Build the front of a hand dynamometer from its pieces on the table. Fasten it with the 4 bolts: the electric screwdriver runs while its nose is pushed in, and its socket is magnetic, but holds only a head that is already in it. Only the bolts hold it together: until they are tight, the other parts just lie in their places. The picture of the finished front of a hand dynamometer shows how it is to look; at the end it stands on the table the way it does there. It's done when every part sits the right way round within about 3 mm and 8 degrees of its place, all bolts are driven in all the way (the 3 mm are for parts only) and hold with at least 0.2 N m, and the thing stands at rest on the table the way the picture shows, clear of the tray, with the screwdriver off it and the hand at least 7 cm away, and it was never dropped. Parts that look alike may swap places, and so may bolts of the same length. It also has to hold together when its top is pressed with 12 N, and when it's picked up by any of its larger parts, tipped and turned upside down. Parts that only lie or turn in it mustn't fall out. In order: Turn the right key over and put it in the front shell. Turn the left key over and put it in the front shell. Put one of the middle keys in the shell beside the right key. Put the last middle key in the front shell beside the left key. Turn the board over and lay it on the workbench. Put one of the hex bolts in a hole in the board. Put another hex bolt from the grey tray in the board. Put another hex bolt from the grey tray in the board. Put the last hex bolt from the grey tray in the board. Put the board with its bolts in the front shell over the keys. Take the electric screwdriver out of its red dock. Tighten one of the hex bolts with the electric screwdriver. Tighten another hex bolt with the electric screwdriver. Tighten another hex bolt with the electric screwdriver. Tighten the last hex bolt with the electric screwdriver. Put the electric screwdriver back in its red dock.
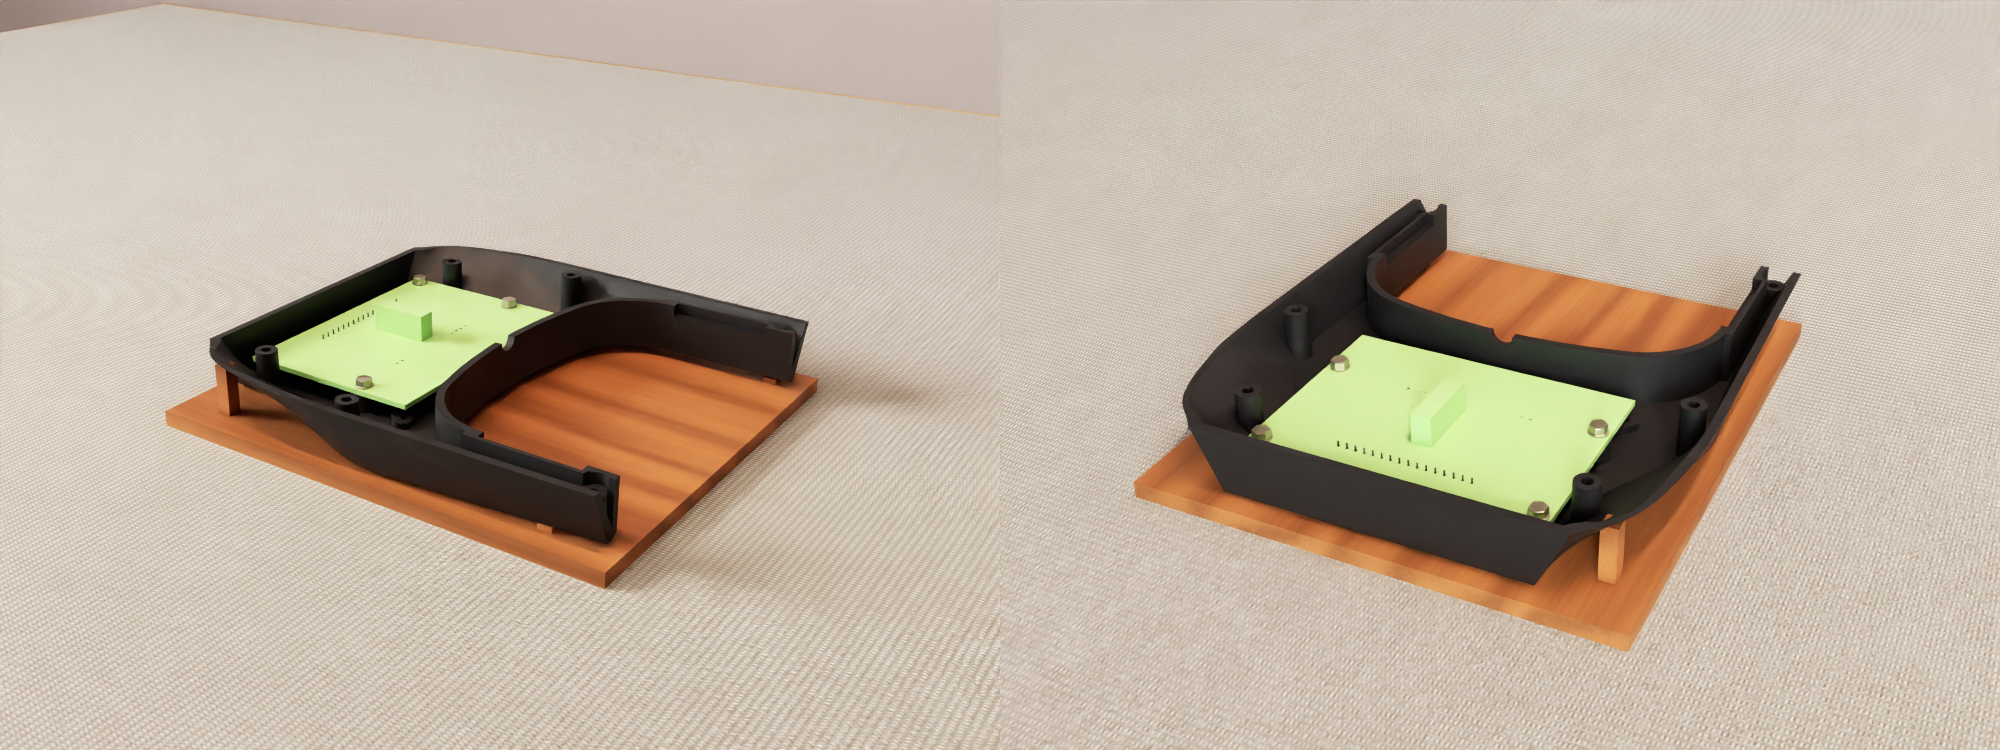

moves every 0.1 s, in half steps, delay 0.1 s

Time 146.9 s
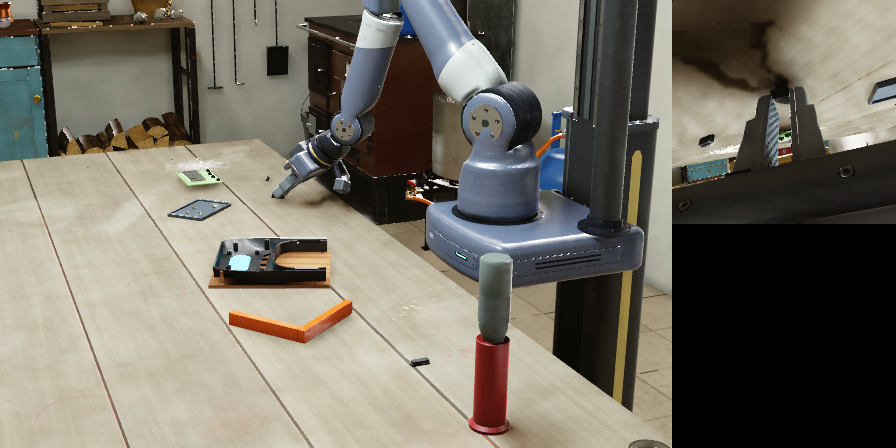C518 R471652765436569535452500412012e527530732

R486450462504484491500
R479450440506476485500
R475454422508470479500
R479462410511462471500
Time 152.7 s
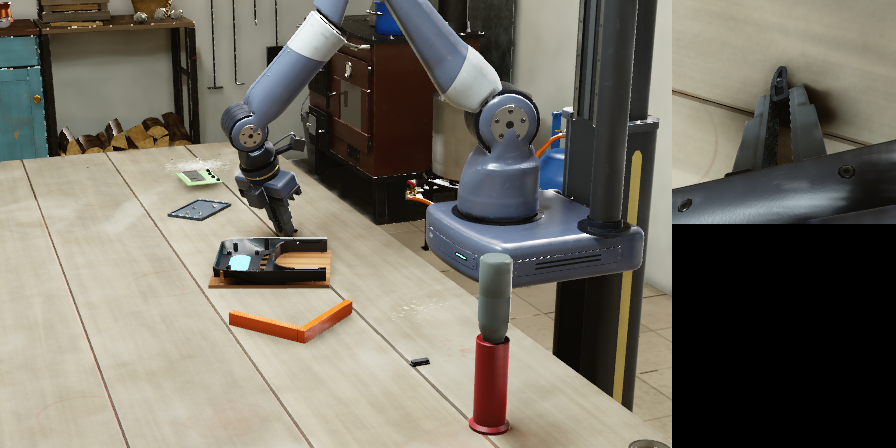C518 R478656707523593528577500437012e515531695

R501504498472500522500
R501504498475500521500
R501502498476500519500
R501502498481500516500
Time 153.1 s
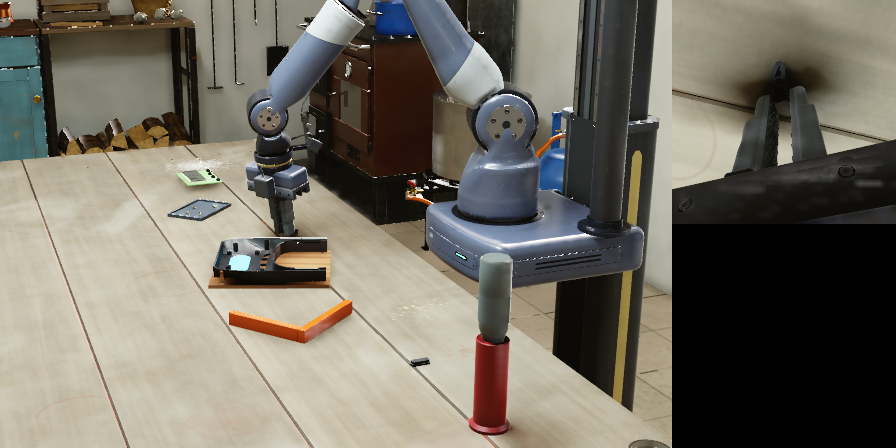C518 R478657707505600507577500437012e520527701

R500502500487500511500
R500502500492500507500
hold
hold
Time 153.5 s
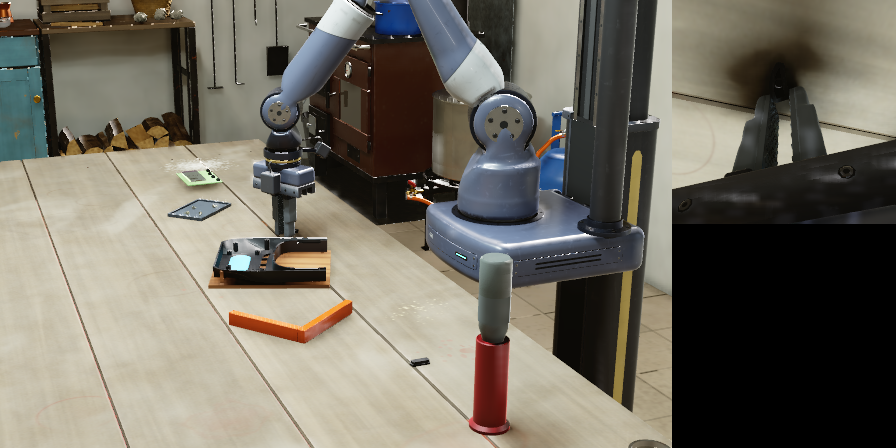C518 R478657707499600500577501437012e522526703

hold
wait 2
R502500501500500500514
R502500501500500500508
hold
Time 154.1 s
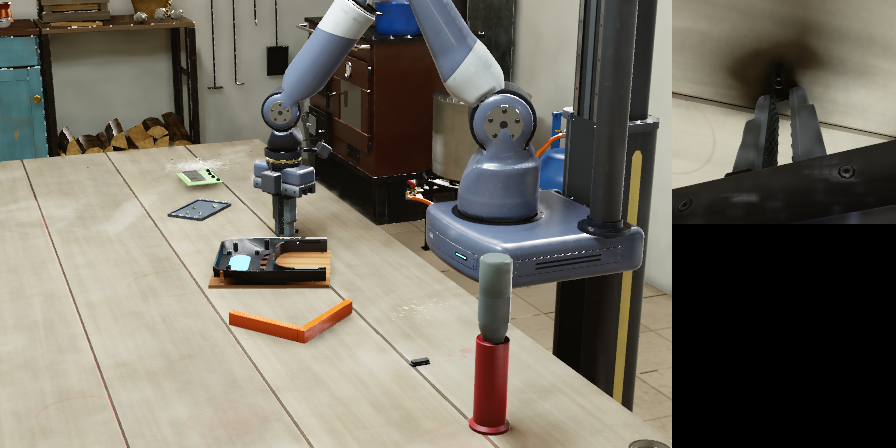C518 R478657707499600500577501437017e522526703

hold
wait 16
R500496500500498500500
R500494500498494499500
R500492500498482499500
